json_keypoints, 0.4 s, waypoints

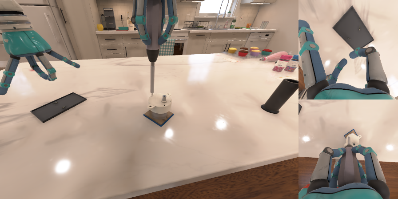R 449 -38 226, 1 1 -100, -58 -81 -2, 25, tips 0 -17 122, 20 0 122, 0 21 122, -18 0 122. L 494 270 114, 0 -5 -100, 54 84 -4, 13, tips 0 13 111, 96 0 109, 0 -13 111, -96 0 108. Base. Head -5 35. Camera 165 -7 254, 82 -7 -58, -8 -100 0
{"right": {"points": [447.5, -39.6, 345.9, 461.9, -20.0, 226.3, 436.0, -56.4, 225.6], "thumb": [0.0, -16.9, 122.2], "index": [19.8, 0.0, 122.3], "middle": [0.0, 21.2, 121.8], "ring": [-18.2, 0.0, 122.2]}, "left": {"points": [493.5, 275.3, 233.9, 502.7, 283.3, 113.4, 485.2, 255.8, 114.7], "thumb": [0.0, 13.0, 111.1], "index": [96.0, 0.0, 108.8], "middle": [0.0, -13.1, 111.3], "ring": [-96.4, 0.0, 108.4]}, "base": [0.0, 0.0, 0.000], "head": [-0.085, 0.612]}

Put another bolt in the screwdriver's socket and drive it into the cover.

{"right": {"points": [447.5, -39.6, 346.7, 457.6, -26.1, 226.9, 440.3, -50.4, 226.5], "thumb": [2.0, 12.1, 101.2], "index": [-22.2, -3.0, 85.3], "middle": [7.0, -16.8, 90.8], "ring": [17.8, -3.0, 93.2]}, "left": {"points": [500.5, 277.4, 167.1, 505.1, 293.7, 47.2, 496.2, 262.1, 47.1], "thumb": [0.0, 13.1, 111.1], "index": [95.3, 0.0, 108.9], "middle": [0.0, -13.2, 111.3], "ring": [-96.5, 0.0, 108.6]}, "head": [-0.082, 0.612]}
